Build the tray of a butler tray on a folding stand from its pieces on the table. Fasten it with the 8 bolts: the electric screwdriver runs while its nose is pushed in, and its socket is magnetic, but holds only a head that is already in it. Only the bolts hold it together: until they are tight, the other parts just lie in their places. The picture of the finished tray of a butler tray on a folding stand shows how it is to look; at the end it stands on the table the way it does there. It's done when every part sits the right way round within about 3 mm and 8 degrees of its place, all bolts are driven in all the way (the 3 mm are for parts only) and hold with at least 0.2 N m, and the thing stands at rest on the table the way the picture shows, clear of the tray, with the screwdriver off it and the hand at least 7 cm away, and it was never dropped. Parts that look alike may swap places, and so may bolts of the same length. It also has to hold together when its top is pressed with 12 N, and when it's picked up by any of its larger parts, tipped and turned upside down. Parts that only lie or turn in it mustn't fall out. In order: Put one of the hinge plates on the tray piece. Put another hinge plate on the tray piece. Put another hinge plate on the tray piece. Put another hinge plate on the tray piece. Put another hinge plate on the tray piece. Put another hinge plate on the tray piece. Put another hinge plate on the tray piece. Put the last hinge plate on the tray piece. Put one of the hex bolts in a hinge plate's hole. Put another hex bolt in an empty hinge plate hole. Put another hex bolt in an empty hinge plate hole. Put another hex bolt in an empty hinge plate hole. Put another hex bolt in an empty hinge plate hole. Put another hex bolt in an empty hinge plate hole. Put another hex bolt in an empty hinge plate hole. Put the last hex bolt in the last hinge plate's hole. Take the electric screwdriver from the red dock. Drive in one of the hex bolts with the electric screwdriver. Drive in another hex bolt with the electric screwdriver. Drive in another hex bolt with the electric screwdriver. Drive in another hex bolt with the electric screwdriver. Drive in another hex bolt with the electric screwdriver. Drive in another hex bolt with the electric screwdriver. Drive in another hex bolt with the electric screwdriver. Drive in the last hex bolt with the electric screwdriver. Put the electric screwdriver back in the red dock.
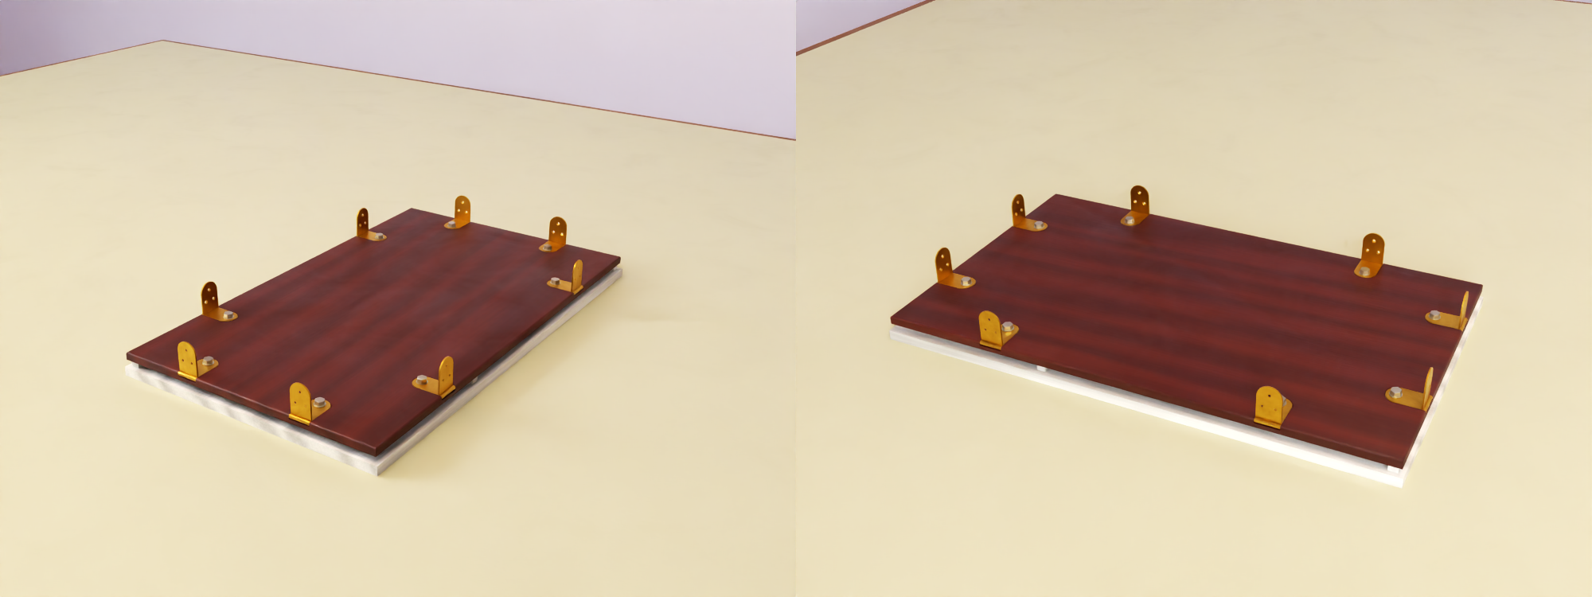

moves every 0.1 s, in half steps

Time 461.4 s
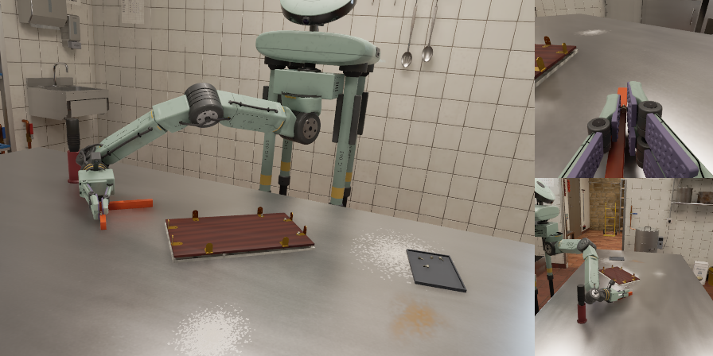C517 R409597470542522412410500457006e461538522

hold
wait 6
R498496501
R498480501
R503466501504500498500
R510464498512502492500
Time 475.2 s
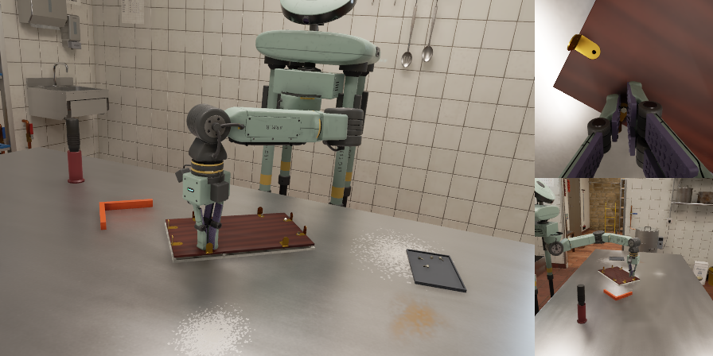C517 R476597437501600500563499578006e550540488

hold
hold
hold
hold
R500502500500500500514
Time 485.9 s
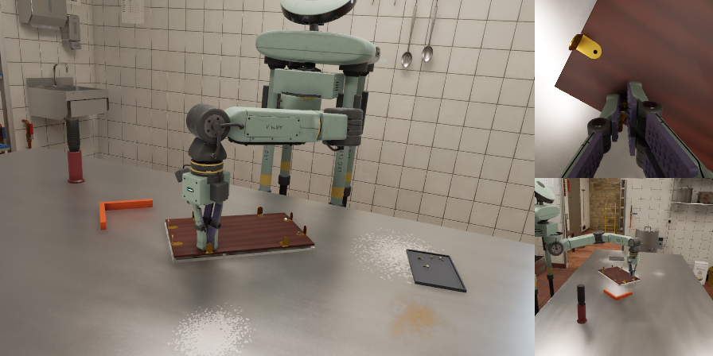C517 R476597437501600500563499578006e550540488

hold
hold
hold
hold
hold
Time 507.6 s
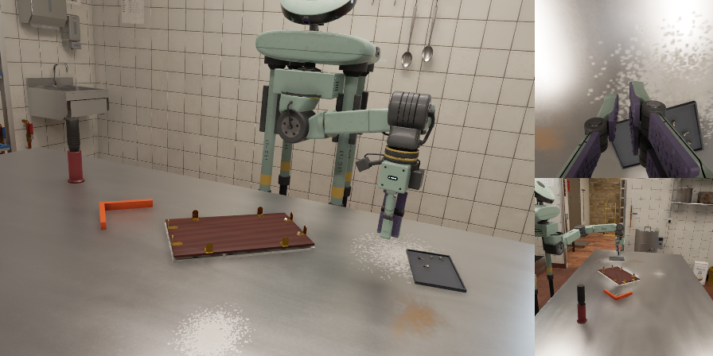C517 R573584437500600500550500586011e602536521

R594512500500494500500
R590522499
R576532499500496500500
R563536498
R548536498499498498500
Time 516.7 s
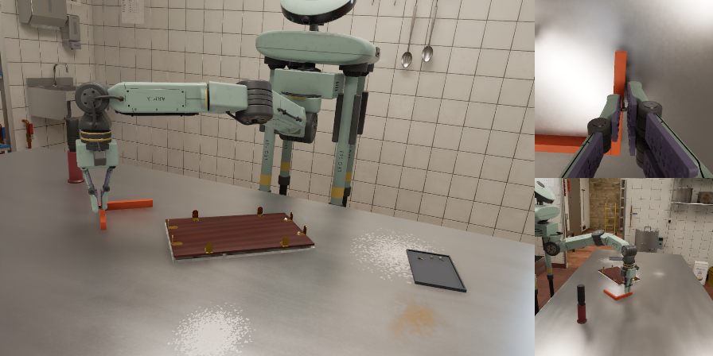C517 R409593468500600500410500456006e495530496

R502500499500500500500
hold
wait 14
R499504498
R502510495
R505516491
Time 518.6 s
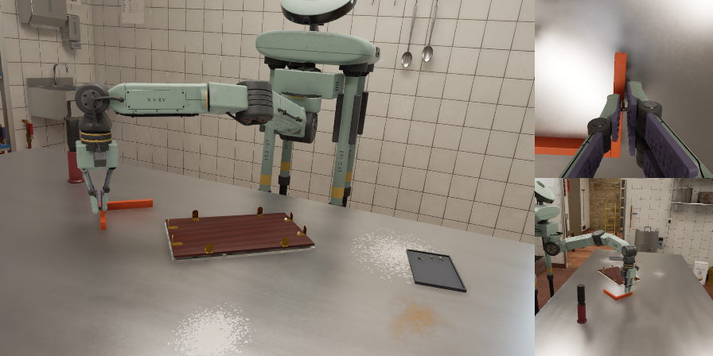C517 R409594467500600500410500456006e495531496

R506514493
R504510498
R503506501
R503506501
hold
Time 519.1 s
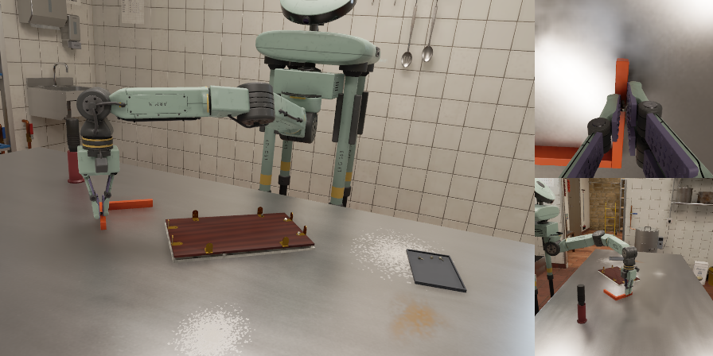C517 R410596467500600500410500456006e496532495

hold
hold
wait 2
R501502502500500500515
R501502502500500500504
hold
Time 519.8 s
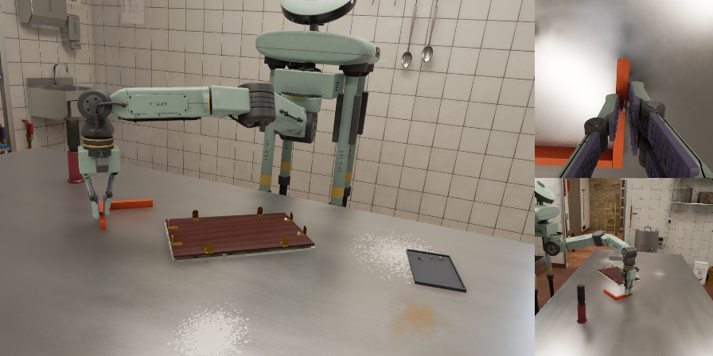C517 R411596467500600500410499456010e497531495

hold
R500500500
R500494500
R500488500497502497500
R500488500486502493505
R498492501475500487500
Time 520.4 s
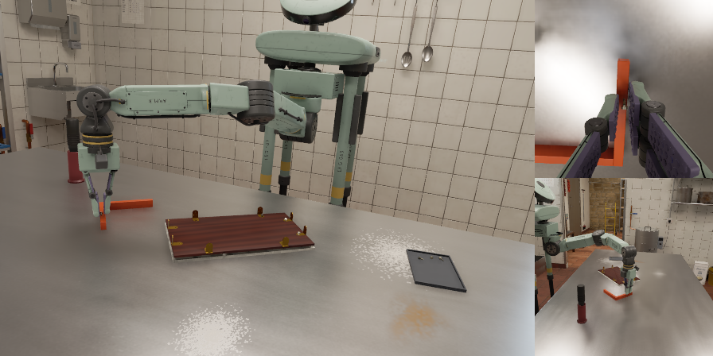C517 R411594467502600496410500457010e496530496

R499496503468500483500
R498498505467500484496
R497498503465500485500
R495500504464500483500
R498500505466500482500e463502521
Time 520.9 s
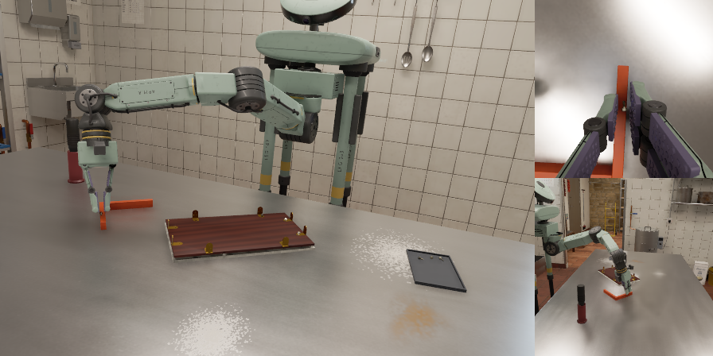C517 R410594468516593466410500456012e489524502

R498500505466500482500e467516515
R497500503467500484500
R496502506469500485504
R498502505478500490500
R497502503485500491500
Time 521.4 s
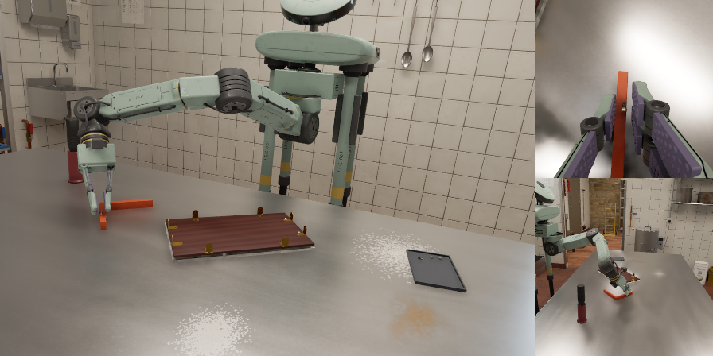C517 R409594469527577443410500457015e481526507

R497502503483500490497
R496504506477500488500
R496506506472500486500
R496504506467500484500
R497506508464500483500
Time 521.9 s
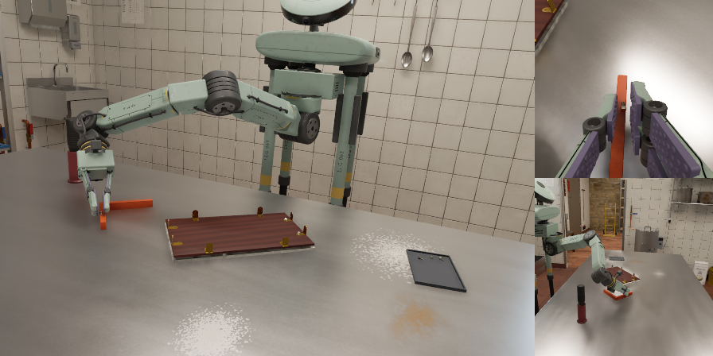C517 R409595470535559427410500456012e472529512

R497504508465500485500
R498506505467500484500
R498506505466500482500
R499506507468500483500
R499504507475500489500
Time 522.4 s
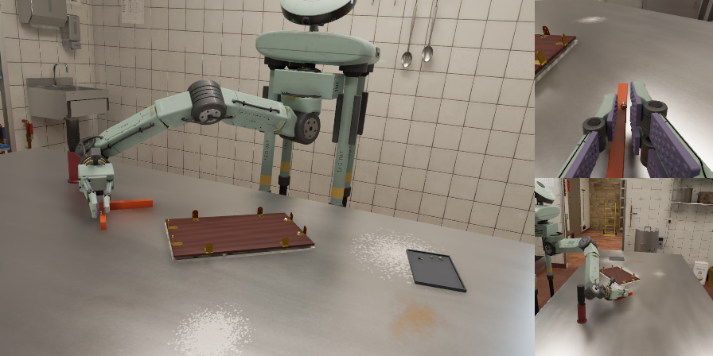C517 R408596472542529414410500457013e462536520

R499502503487500495500
R500502500497500497500
hold
R500500500
hold
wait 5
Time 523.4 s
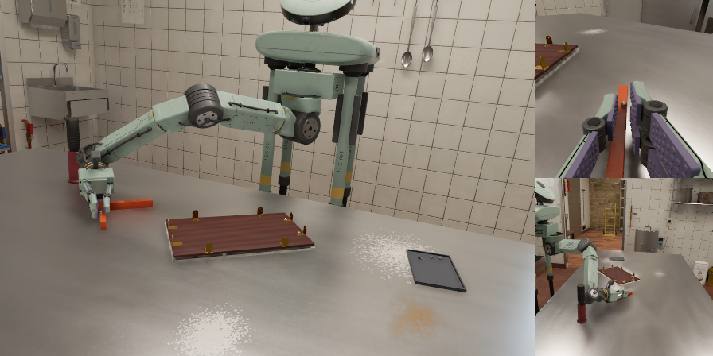C517 R408597472542523412410500456013e460538522

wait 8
R501500497500498500500
R501502493500494500500
R500504491500494500500
R501502493500496500500
R500500496
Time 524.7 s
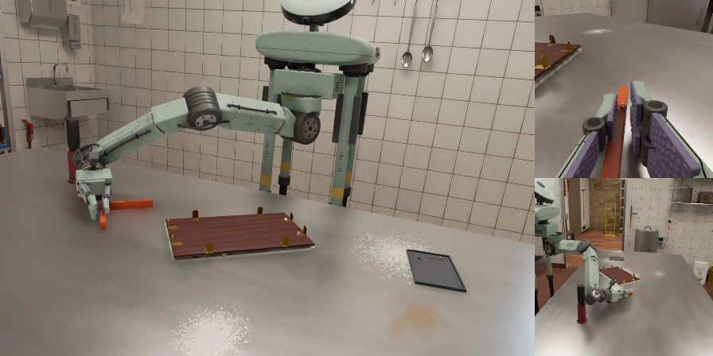C517 R408597471546522414412500453012e460540522

hold
hold
R500500500500500500497
hold
R502502499
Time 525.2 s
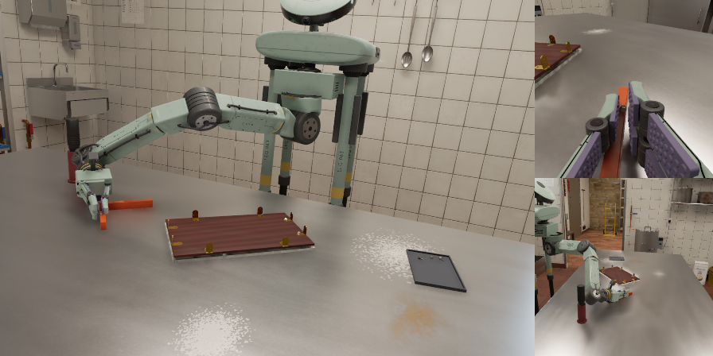C517 R408597470546522414412500453009e460541522

R500502500
R500504500
R500504500500500500491
hold
hold
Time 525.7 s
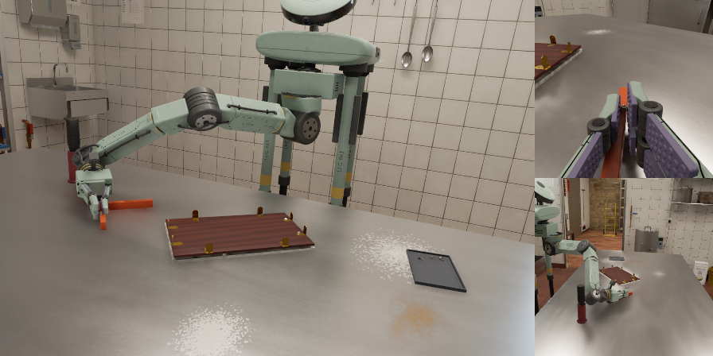C517 R408597470546522414412500453006e460541522

hold
hold
hold
hold
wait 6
R498494501
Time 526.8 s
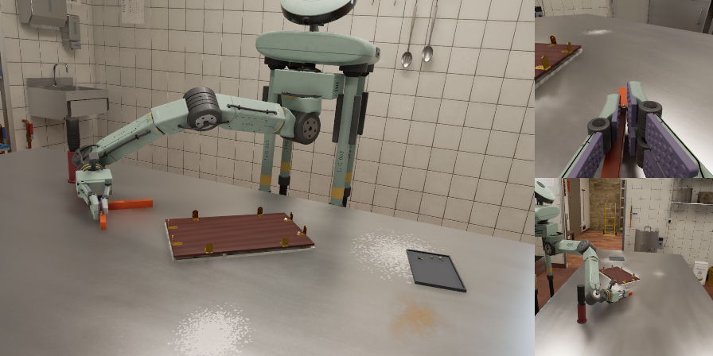C517 R408597470546522414412500453006e460541522

R498478501
R504462498504500498500
R512460497512502492500
R521464493520506487500
R531468491525508482500
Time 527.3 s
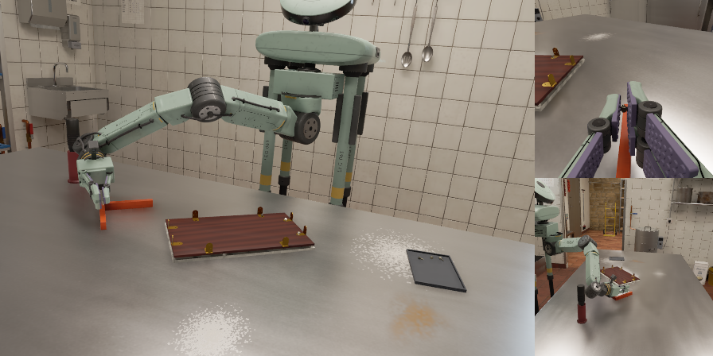C517 R410589470545527415411508455006e464533520

R540470491530510480500
R544474491532510479500
R546482490530512478500e557464461
R547490488530512478500
R549496487530514480500
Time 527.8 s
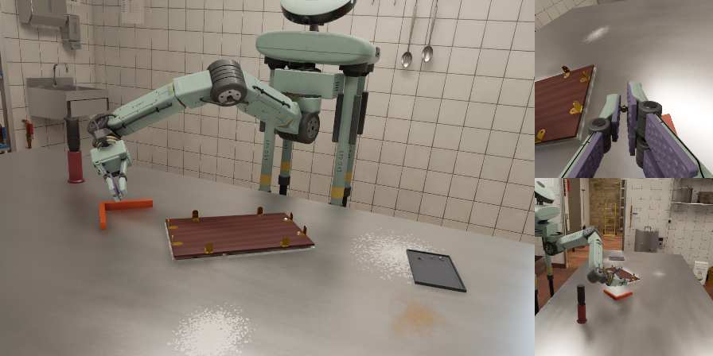C517 R422584467542541419411536472006e478520511

R549498491530514480500e559472471
R550500493529514481500e564488462
R552502488529516482500
R552502488529518482500e567482472
R551498491529520482500e568492472
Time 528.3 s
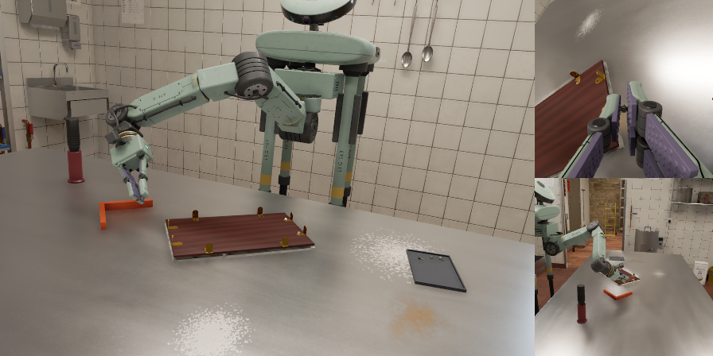C517 R435583465539555426417555497006e495515503

R551500491529520482500e572500470
R554502489529520482500e571500473
R552502490528520483500e573508472
R554500489526522484500e577512472
R553500487527524486500e578520474
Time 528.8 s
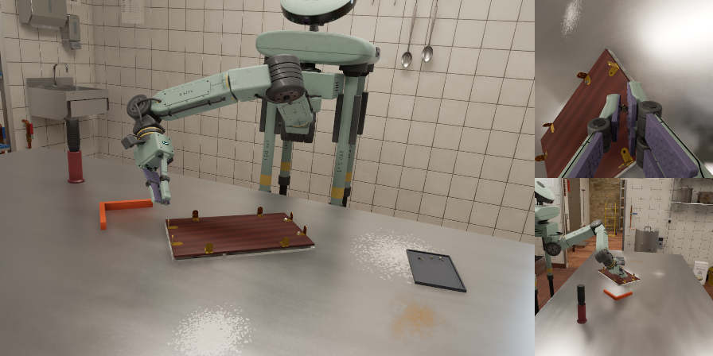C517 R449583462534567435428564528006e514516495

R553500487527524486500
R553500487527524486500
R552500488527526486500e572504494
R551500491526526489500e576526488
R553502492526528489500e575528491
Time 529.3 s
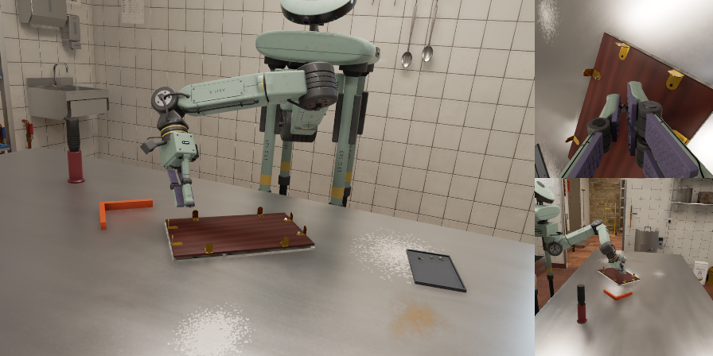C517 R463583459528579445447561559006e535519492

R551502491524528489500
R551504491524528489500
R550504489525530491500
R549504487525530491500
R551500486523530492500
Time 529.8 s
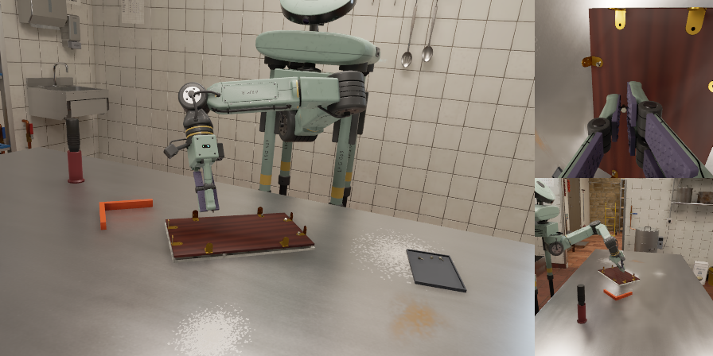C517 R476584456522587456471549582006e552521494

R552502488522530495500
R552502490522532495500
R553502492522532495500
R553500492523532496500
R551500492521534497500
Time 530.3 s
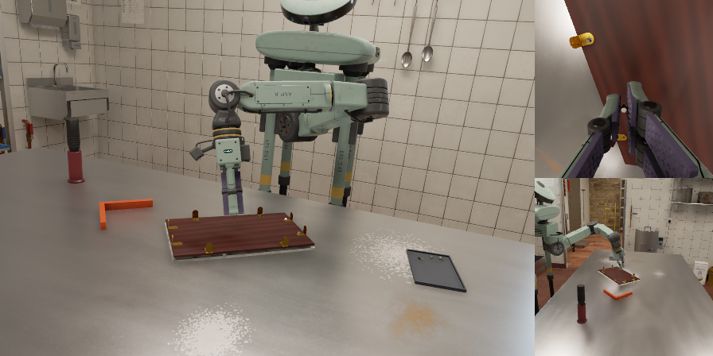C517 R490584454515594469499531595006e568524498

R551500491519534498500
R552500490519534498500
R551504491520532500500
R548506490518534501500
R548508490518534501500
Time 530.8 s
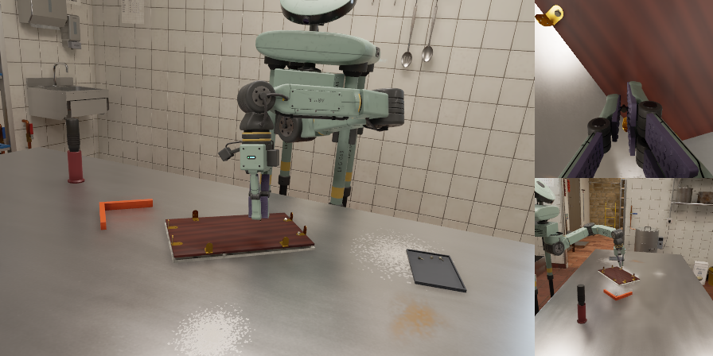C517 R504585451508598482529515594006e580529503

R548510490518534501500e532516517
R548514490517536503500
R549516491516536506500
R544518491513532505500
R535516495511526504500
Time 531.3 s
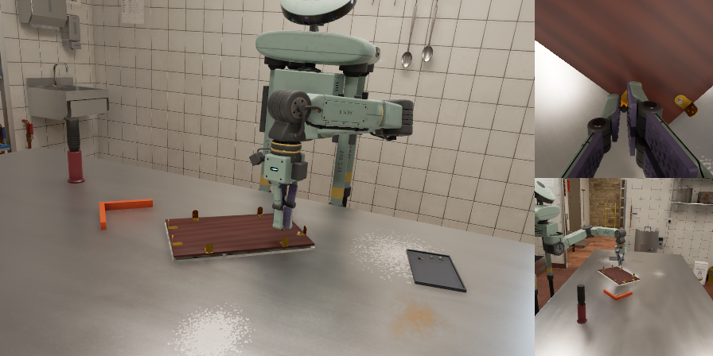C517 R516588449500600495557504582006e587536506

R525512498508518503500
hold
R502500499
hold
hold
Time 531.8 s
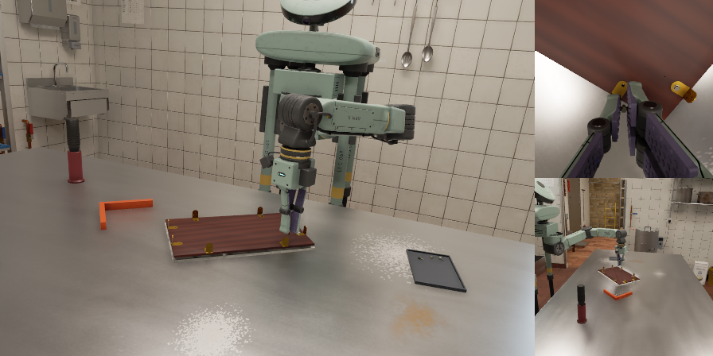C517 R519590448499600499563502577006e589538507

hold
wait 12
R492506506502500499500
R484514514
R484520514501500497500
R492524506
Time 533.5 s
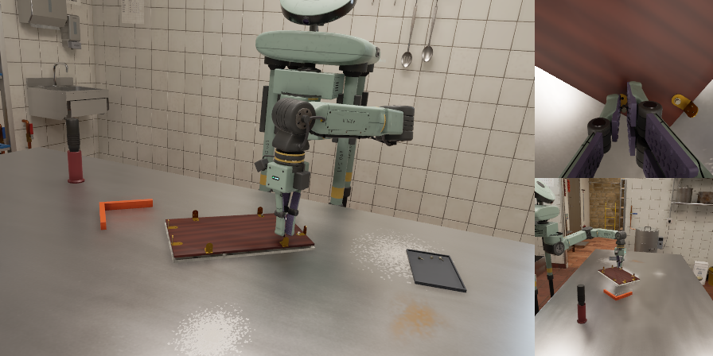C517 R517593451500600500563500578006e588538506

R498522501
R499518498
R499510498
hold
R500502500
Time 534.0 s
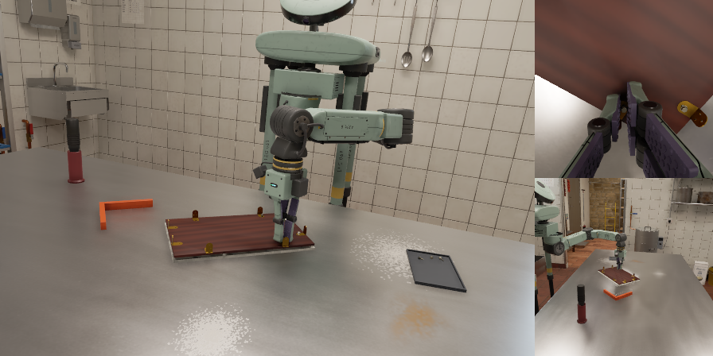C517 R516596450500600500563500578006e588540506

hold
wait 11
R500500500501500502500
R500500500502500504500
R500502500502500504500
hold
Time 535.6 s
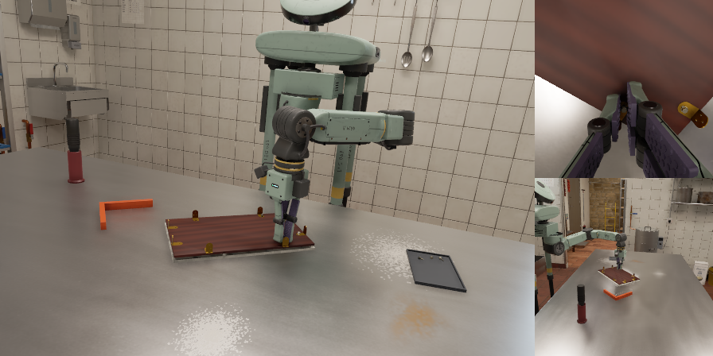C517 R516596450498600501563501578006e588541506

R500502500
hold
R498502501
hold
hold
hold
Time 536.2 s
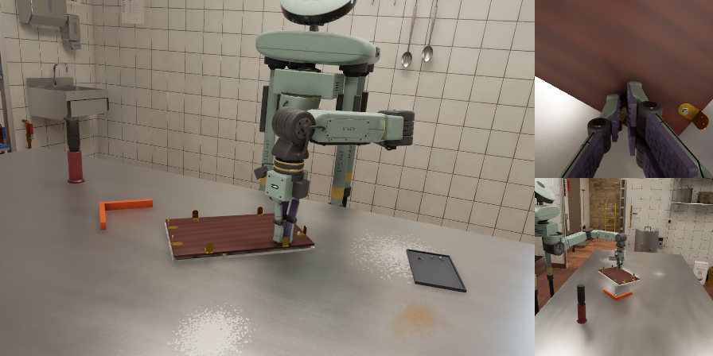C517 R516597450498600501563501578006e588541506

R500502500
hold
hold
hold
hold
hold
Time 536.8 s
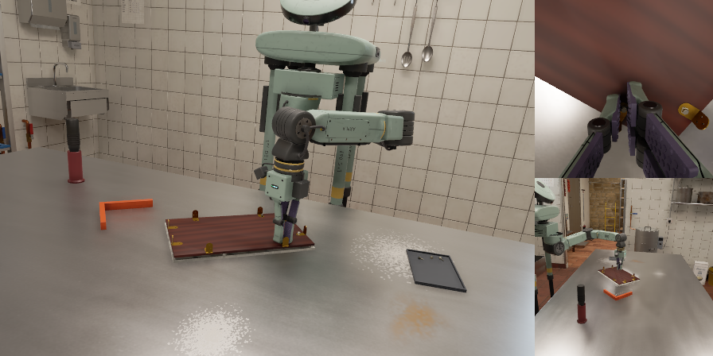C517 R516597450498600501563501578006e588541506

hold
hold
hold
hold
hold
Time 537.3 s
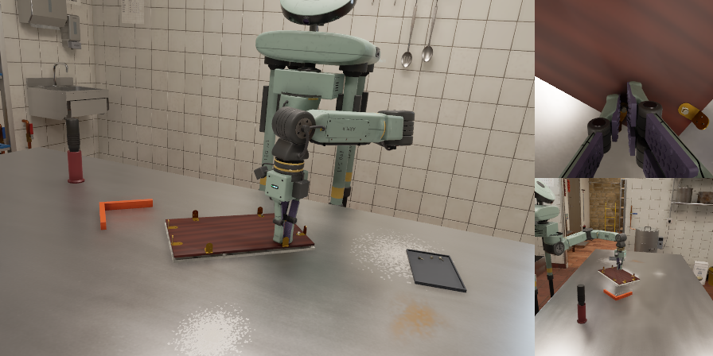C517 R516597450498600501563501578006e588541506

hold
hold
hold
hold
hold
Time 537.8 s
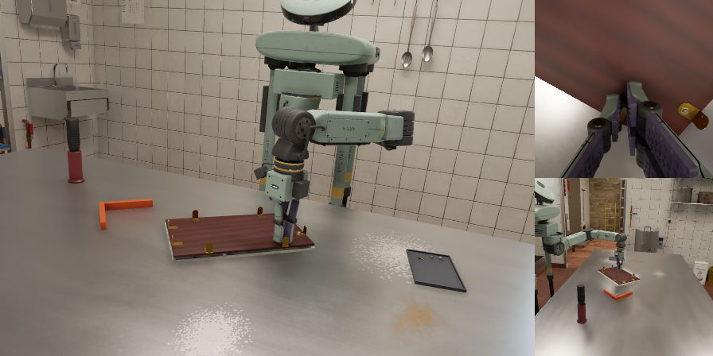C517 R516597450498600501563501578006e588541506

hold
R498500501
hold
R500500500501502502515
R500500500501502502505
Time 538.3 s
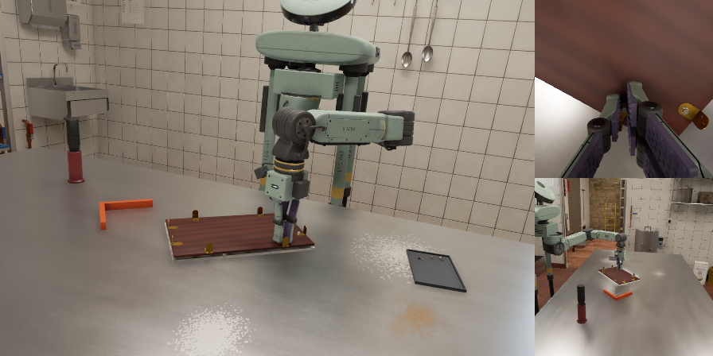C517 R516597450498600501564501577009e588541506

hold
hold
hold
hold
hold
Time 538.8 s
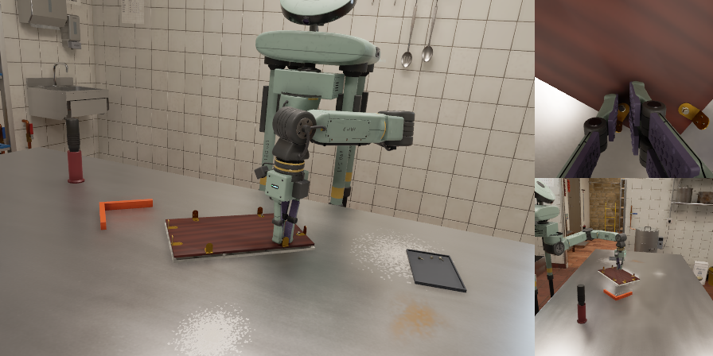C517 R516597450498600501564501577011e589541506

hold
hold
hold
hold
hold
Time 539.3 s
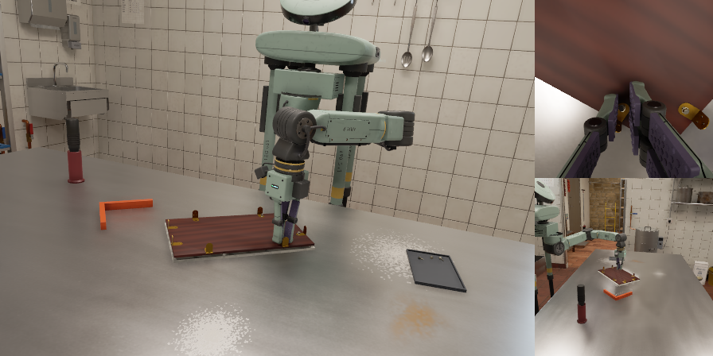C517 R516597450498600501564501577011e589541506

hold
hold
hold
hold
hold
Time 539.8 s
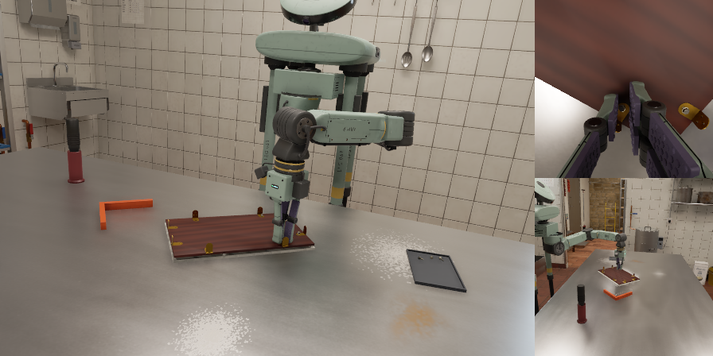C517 R516597450498600501564501577011e589541506

hold
hold
hold
hold
hold
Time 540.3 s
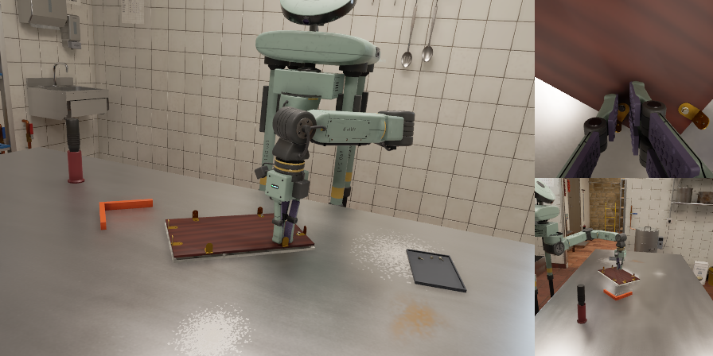C517 R516597450498600501564501577011e589541506

hold
hold
hold
hold
hold
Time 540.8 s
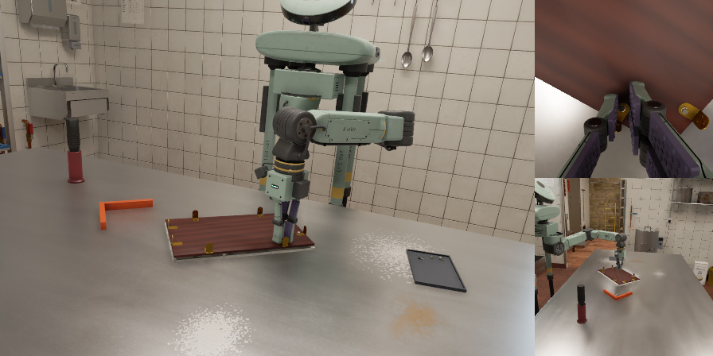C517 R516597450498600501564501577011e589541506

hold
hold
hold
hold
hold
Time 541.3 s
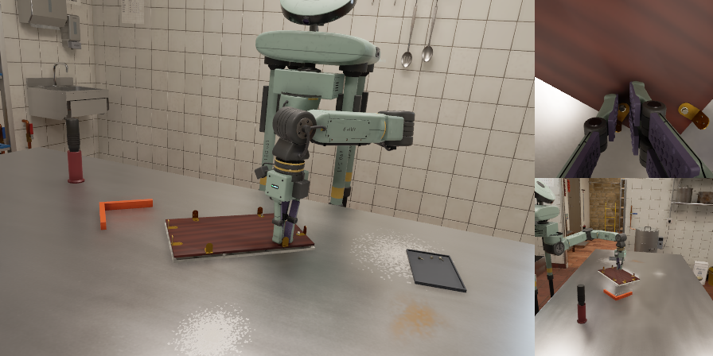C517 R516597450498600501564501577011e589541506

hold
hold
hold
hold
hold
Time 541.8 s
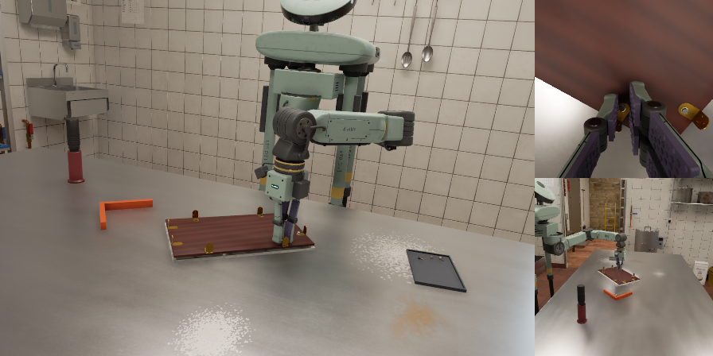C517 R516597450498600501564501577011e589541506

hold
hold
hold
hold
hold
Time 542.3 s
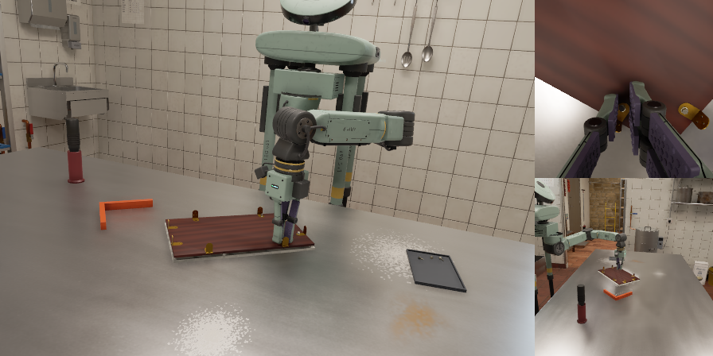C517 R516597450498600501564501577011e589541506

hold
hold
hold
hold
hold
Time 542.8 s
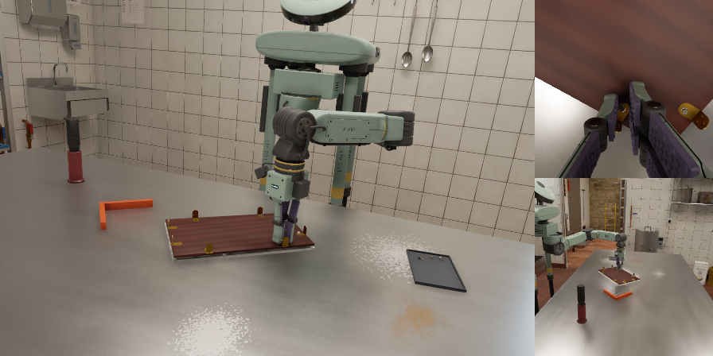C517 R516597450498600501564501577011e589541506

hold
hold
hold
hold
hold
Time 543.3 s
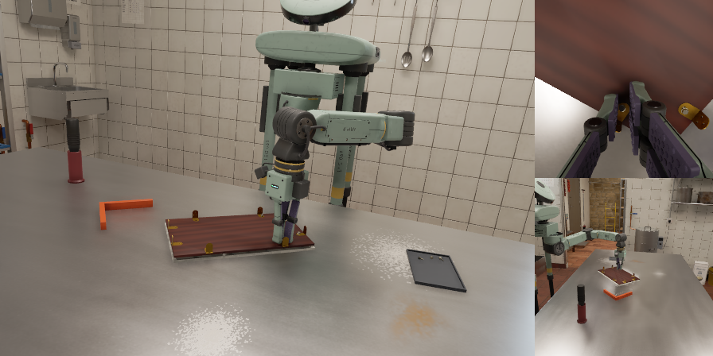C517 R516597450498600501564501577011e589541506

hold
hold
hold
hold
hold
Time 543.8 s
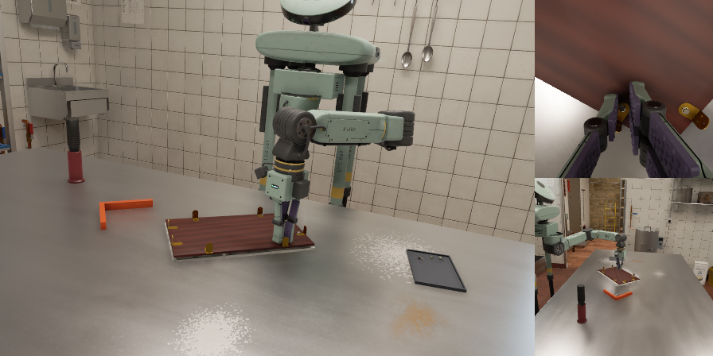C517 R516597450498600501564501577011e589541506

hold
hold
hold
hold
hold
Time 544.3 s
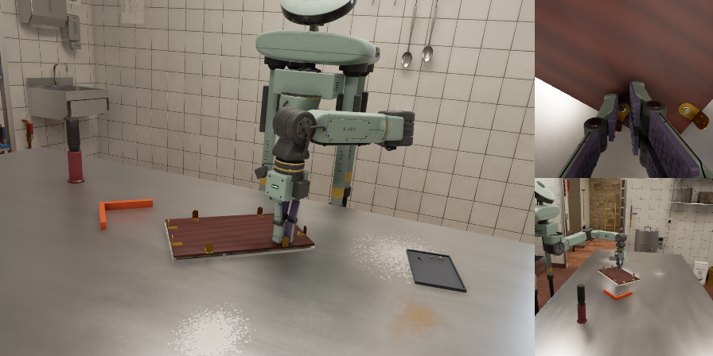C517 R516597450498600501564501577011e589541506

hold
hold
hold
hold
hold
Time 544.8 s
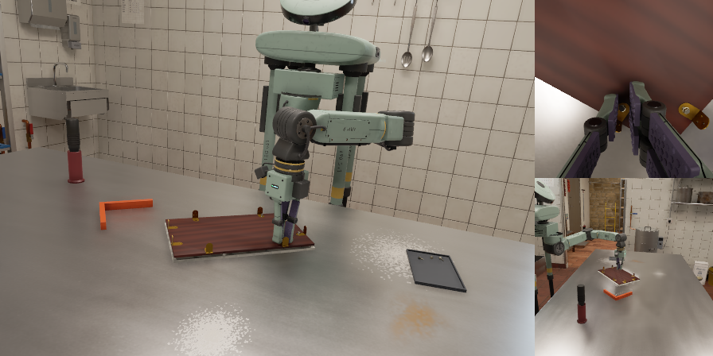C517 R516597450498600501564501577011e589541506

hold
hold
hold
hold
hold
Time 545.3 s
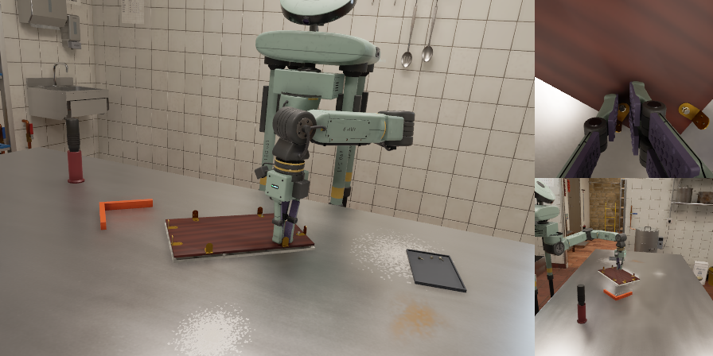C517 R516597450498600501564501577011e589541506

hold
hold
hold
hold
hold
